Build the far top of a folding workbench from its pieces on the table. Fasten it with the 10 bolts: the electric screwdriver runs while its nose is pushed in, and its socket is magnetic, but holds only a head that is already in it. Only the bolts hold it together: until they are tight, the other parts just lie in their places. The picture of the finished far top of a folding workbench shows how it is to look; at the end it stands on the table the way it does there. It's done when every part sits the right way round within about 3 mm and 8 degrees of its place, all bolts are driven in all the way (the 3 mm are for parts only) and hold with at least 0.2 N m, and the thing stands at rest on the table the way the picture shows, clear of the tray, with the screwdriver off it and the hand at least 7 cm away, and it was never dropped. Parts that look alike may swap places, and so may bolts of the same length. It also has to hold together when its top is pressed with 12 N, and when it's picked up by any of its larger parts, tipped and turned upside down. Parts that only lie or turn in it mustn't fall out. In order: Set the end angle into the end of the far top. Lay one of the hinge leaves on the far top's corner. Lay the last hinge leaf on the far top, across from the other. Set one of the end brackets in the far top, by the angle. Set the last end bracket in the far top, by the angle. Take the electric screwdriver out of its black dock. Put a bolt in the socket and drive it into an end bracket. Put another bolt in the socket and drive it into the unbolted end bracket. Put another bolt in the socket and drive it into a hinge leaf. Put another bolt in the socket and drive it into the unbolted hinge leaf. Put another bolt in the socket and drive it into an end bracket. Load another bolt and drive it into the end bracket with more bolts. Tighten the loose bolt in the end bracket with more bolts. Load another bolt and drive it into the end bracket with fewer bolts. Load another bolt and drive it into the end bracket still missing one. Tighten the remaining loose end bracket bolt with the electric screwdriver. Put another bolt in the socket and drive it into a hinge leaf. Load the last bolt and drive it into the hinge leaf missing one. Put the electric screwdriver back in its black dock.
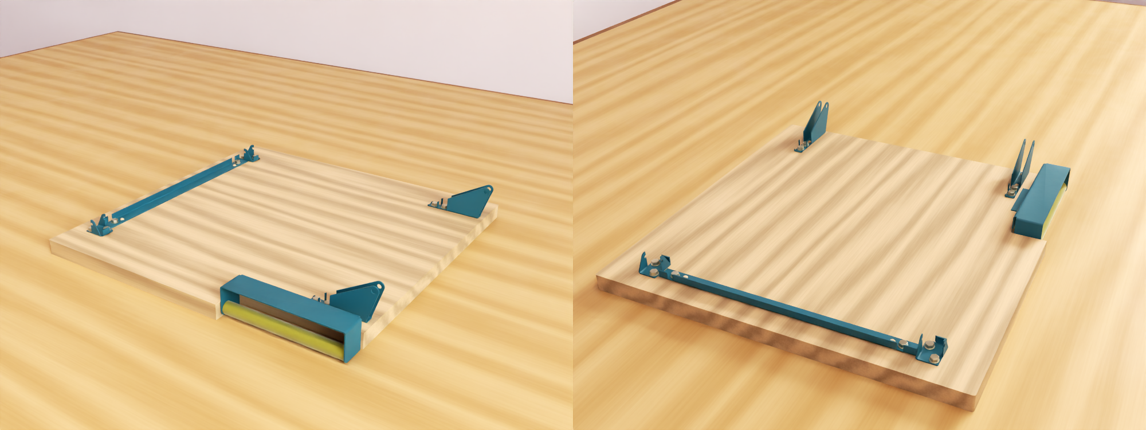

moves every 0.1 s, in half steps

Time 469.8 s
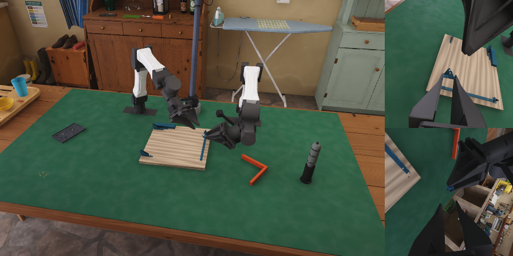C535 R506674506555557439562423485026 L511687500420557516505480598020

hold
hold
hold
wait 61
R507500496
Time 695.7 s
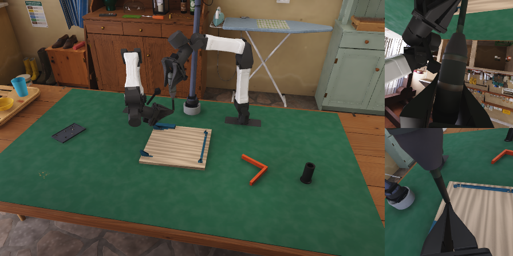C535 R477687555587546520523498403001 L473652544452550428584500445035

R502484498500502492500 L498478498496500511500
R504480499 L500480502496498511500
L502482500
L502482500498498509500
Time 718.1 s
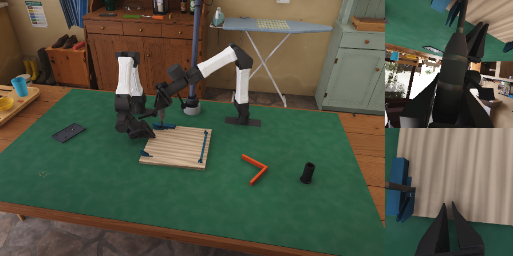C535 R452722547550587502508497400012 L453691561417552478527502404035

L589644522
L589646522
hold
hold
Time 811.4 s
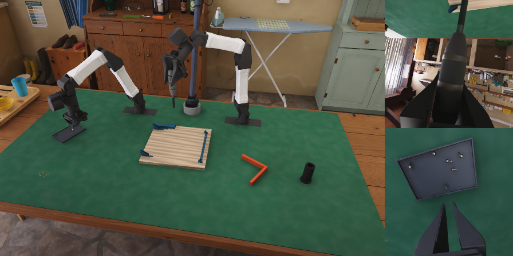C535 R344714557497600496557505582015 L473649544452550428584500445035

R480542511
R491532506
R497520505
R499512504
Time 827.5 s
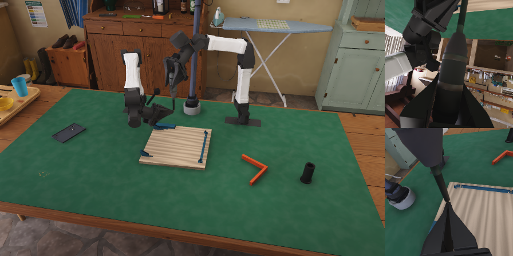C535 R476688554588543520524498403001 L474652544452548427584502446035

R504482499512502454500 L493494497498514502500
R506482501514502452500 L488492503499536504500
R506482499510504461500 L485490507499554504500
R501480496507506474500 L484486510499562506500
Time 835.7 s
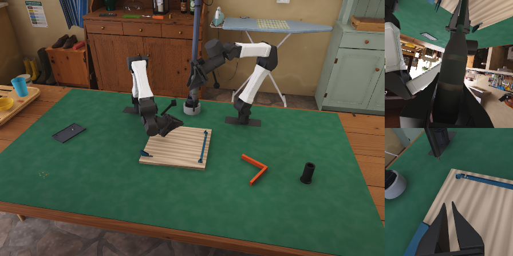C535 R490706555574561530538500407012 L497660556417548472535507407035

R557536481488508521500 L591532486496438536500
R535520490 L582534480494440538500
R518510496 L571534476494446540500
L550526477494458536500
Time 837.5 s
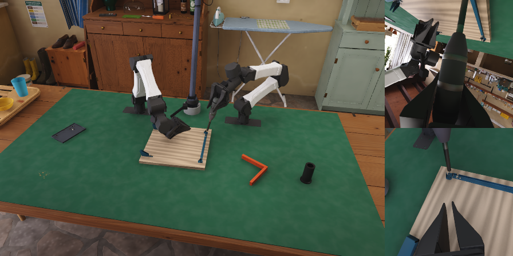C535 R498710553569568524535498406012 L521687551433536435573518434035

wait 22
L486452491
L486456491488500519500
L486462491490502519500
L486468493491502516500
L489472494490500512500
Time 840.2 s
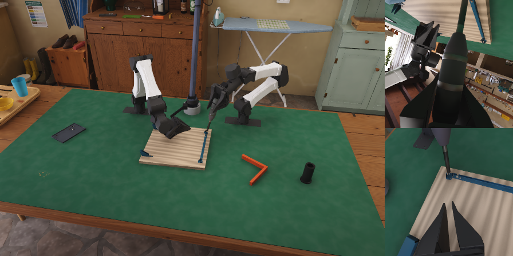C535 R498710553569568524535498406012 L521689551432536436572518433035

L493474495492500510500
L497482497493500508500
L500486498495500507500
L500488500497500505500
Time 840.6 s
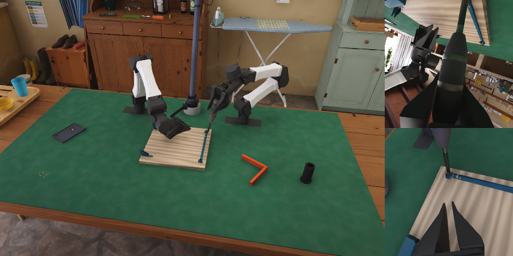C535 R498710553569568524535498406012 L522690551432537437572517433035

L500488500497498505500
L500490500499500504500
L500494500498500502500
L498494500
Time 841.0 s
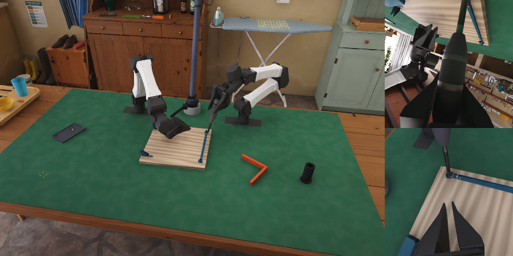C535 R498710553569568524535498406012 L522690551433537436573517433035

L495492497
L492490493497498505500
L490486494495498507500
L492482492
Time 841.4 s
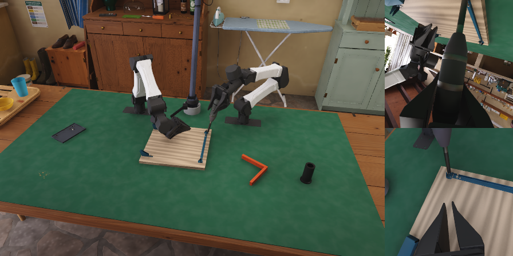C535 R498710553569568524535498406012 L522690551433537435573517434035

L492482492495500507500
hold
hold
hold
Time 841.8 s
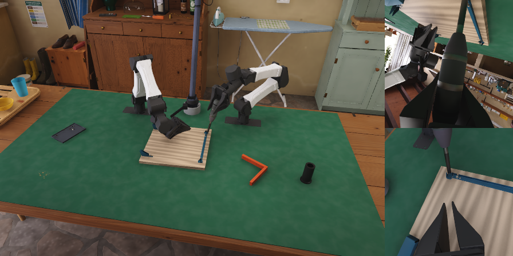C535 R498710553569568524535498406012 L522690551433537436573517434035

L493480495493500508500
hold
hold
hold
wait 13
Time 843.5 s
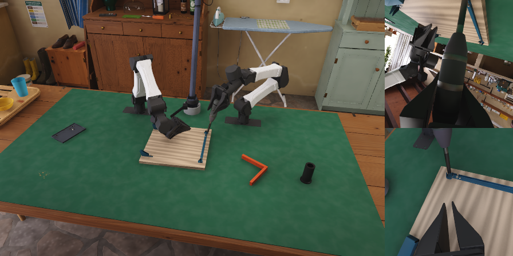C535 R498710553569568524535498406012 L522690551433537436573517434035

hold
hold
hold
hold
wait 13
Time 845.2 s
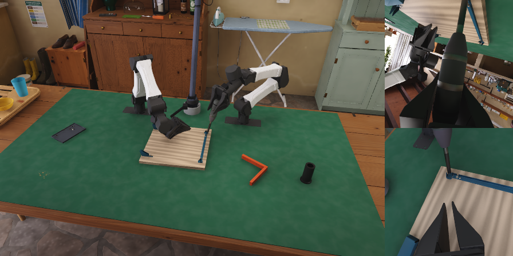C535 R498710553569568524535498406012 L522690551433537436573517434035

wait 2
L492474492
L490460490490500512500
L484450491489500517500
L481446490
L481446488487500517500
L481450488
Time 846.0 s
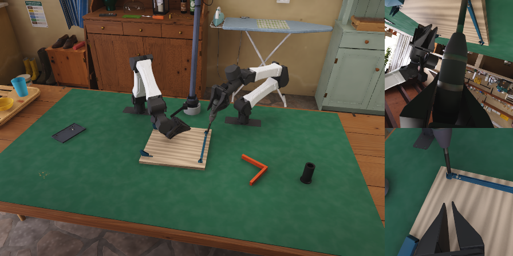C535 R498710553569568524535498406012 L521690551433537436573518434035

L483454489489500517500
L486462491491500514500
L492472492492500510500
L501488494495498503500
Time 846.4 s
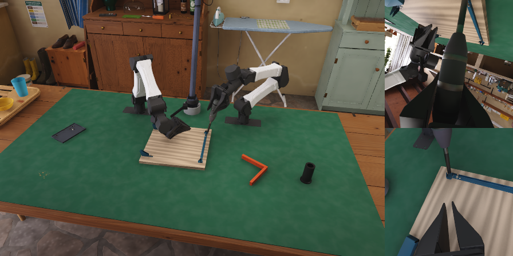C535 R498710553569568524535498406012 L521690551433538436573517434035

L505496495496498499500
L507500494498496498500
hold
L505500497
L508502498498498498500
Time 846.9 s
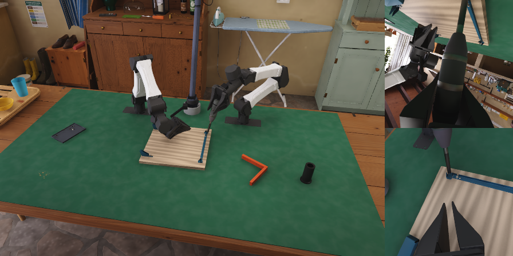C535 R498710553569568524535498406012 L522690551433537435573517434035

L509502496497496497500
L509504496
L511504494499496494500
L511506495
hold
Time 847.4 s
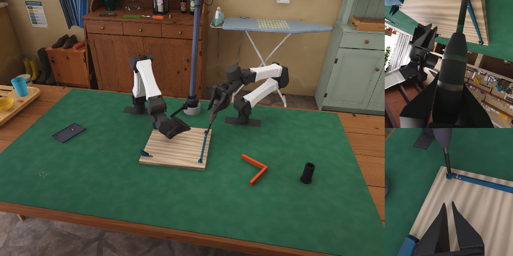C535 R498710553569568524535498406012 L522690551434537435574517434035

L507502496497498497500
L497494497498500500500
L493488495497500505500
hold
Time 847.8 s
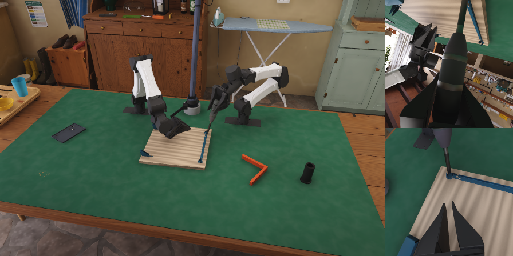C535 R498710553569568524535498406012 L522690551433537436573517434035

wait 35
L495488495497500503500
L485488495497496495500
L476486493497494486500
L466488493497496478500
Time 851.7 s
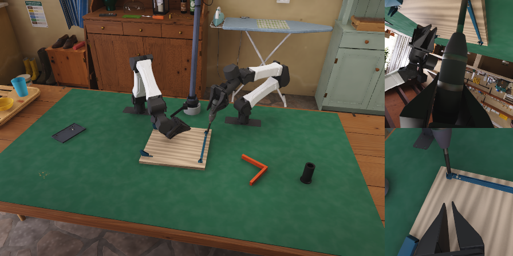C535 R498710553569568524535498406012 L520690551436540435575514435035

L464488494497498476500
L466490493498498480500
L474490493499496486500
L483492496
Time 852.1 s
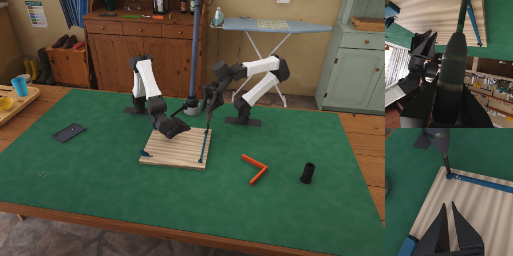C535 R498710553569568524535498406012 L515690551442548434576503435035

L491496496500496498500
hold
L495494497
hold
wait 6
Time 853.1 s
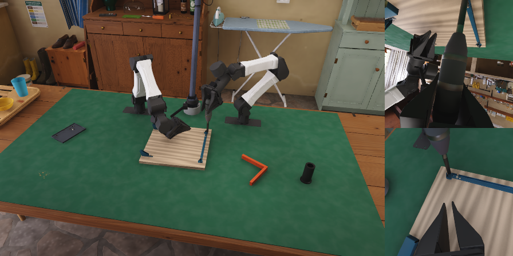C535 R498710553569568524535498406012 L515690550444549434577502436035

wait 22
L493490497499498504500
L490478494496498509500
L486468491494498511500
L484462491493498514500
L483458489
L484454485491498516500
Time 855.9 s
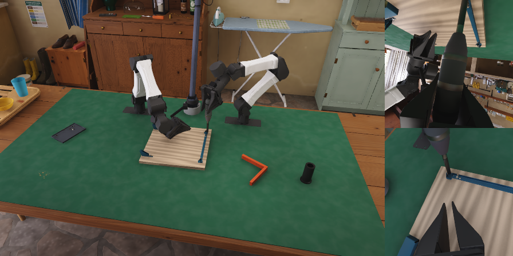C535 R498710553569568524535498406012 L515690550444550434577502437035

L484452485
L484448485491498516500
L485448487
L489446488491498523500
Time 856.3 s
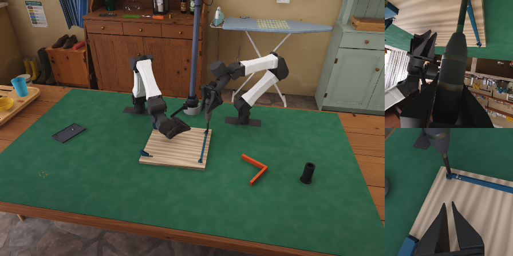C535 R498710553569568524535498406012 L515689550444550434577502436035

L495450489490500529500
L502450491489502533500
L508454492487502536500
L510454492488502537500
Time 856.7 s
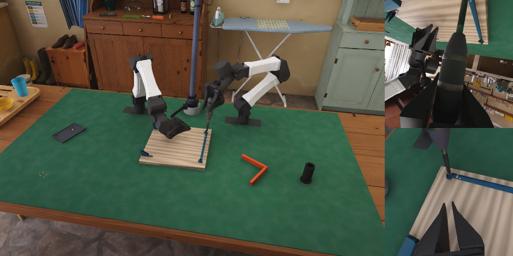C535 R498710553569568524535498406012 L517687550439544434576509435035

L510454492488502537500
L508452490487502534500
L502450491486500530500
L498450490487500523500
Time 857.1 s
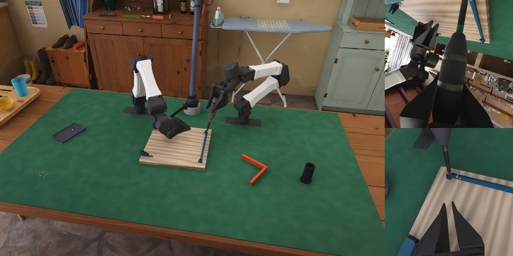C535 R498710553569568524535498406012 L521687550434537435574517435035

L492450490
hold
hold
hold
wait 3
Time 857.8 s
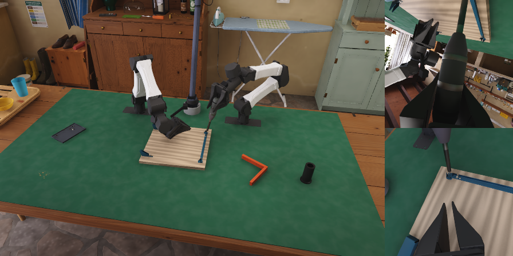C535 R498710553569568524535498406012 L521687550433536435573518434035

hold
hold
hold
hold
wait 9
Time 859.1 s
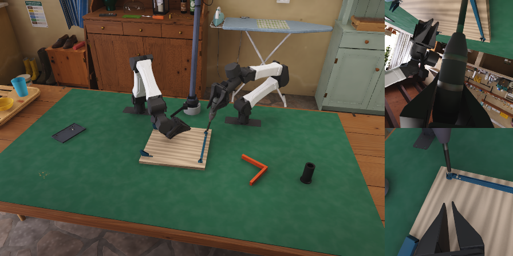C535 R498710553569568524535498406012 L521687550433536435573517434035

hold
hold
hold
hold
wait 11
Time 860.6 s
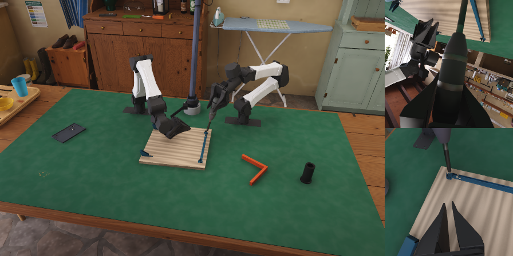C535 R498710553569568524535498406012 L521687550433536435573517434035

hold
hold
hold
hold
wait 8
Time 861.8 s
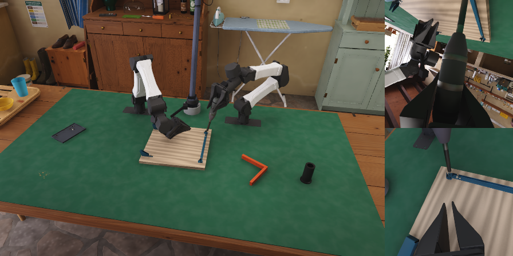C535 R498710553569568524535498406012 L521687550433536435573517434035

hold
hold
hold
hold
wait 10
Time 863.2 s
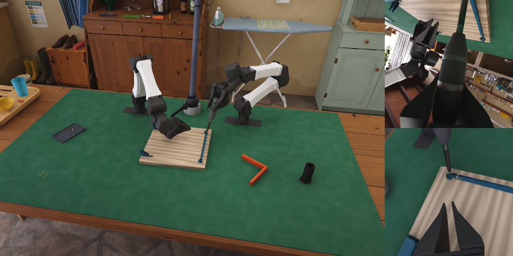C535 R498710553569568524535498406012 L521687550433536435573517434035

hold
hold
hold
hold
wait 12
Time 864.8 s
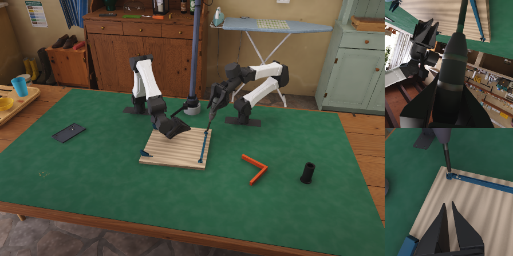C535 R498711553569568524535498406012 L521687550433536435573517434035

hold
hold
hold
hold
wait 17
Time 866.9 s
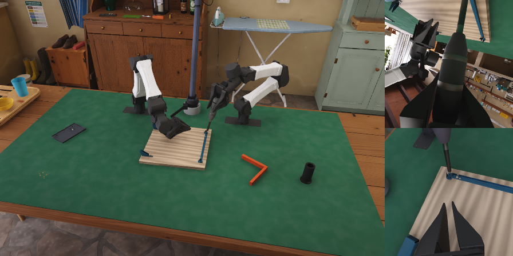C535 R498711553569568524535498406012 L521687550433536435573517434035

hold
hold
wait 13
L488454490
L486458493488500519500
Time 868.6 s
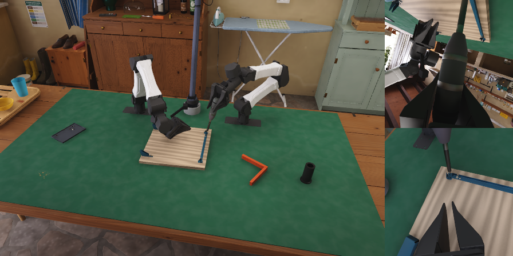C535 R498711553569568524535498406012 L521687551433536435573518434035

L488466492489500517500
L490472494491500514500
L491476496492500512500
L495482497493500508500
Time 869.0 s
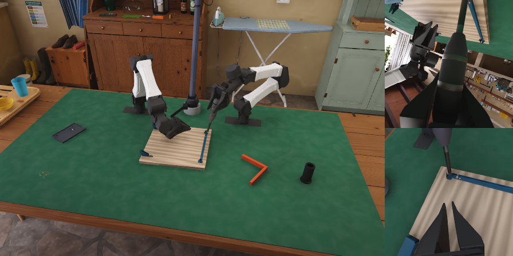C535 R498711553569568524535498406012 L521689551433536435573517434035

L500488498497500505500
L502492500
L502494502498500502500
L502494500
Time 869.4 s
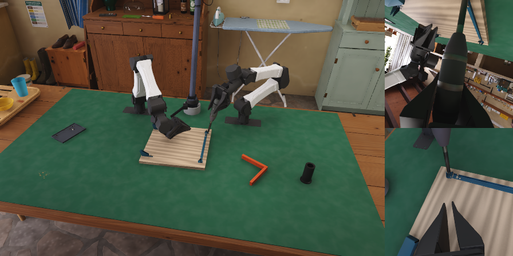C535 R498711553569568524535498406012 L522690552433537436573517434035

L502498500498498502500
L502498502500500500500
L499496496498498500500
L497494495498498502500
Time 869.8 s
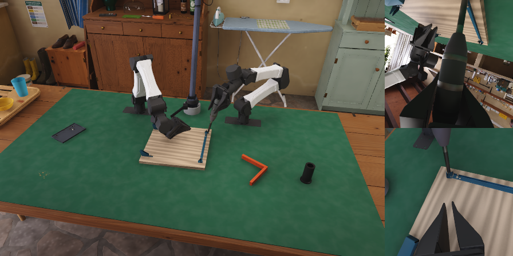C535 R498711553569568524535498406012 L523690552434537435574517434035

L494492491497498505500
L492486492495500505500
L492484492
hold
